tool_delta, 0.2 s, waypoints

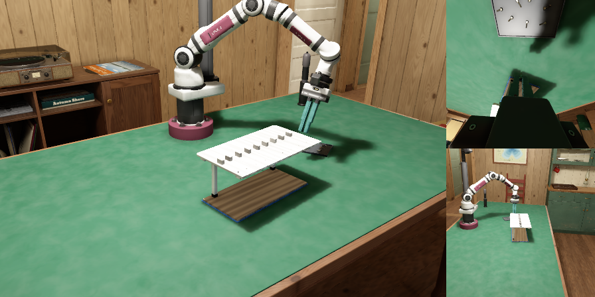R 257 461 1174, -30 92 -25, 83 12 -54, 6. Camera 570, 0 41 91, 100 0 0

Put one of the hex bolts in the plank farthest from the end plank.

R452513482503470494494
